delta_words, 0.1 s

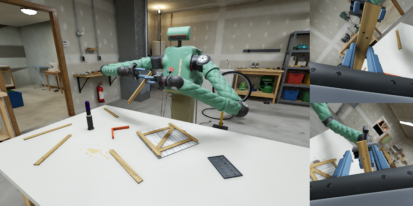R -71 126 1088, 87 0 -49, -24 -87 -43, 46. L -52 161 1003, -87 1 49, 25 87 43, 26. Base. Camera 539, 0 31 95, 100 0 0

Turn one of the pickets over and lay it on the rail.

R right 2 up 1 near 1 tipaway 0 L right 0 close 26
